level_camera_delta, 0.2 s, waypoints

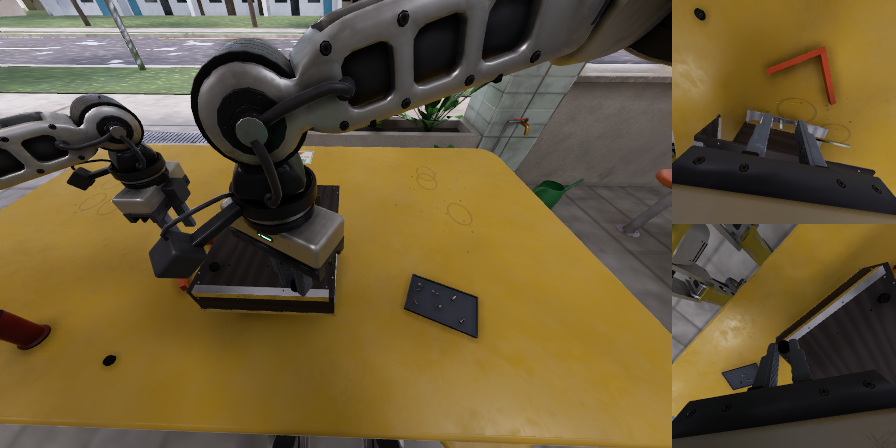R -52 256 153, -1 100 0, -87 0 50, 16. L -306 326 310, 0 100 1, 0 -1 100, 33. Base. Head 0 45. Camera 485, 0 71 71, 100 0 0

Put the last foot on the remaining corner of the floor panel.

R510530550500500499496 L450520430499500500500 B500500500 E501500
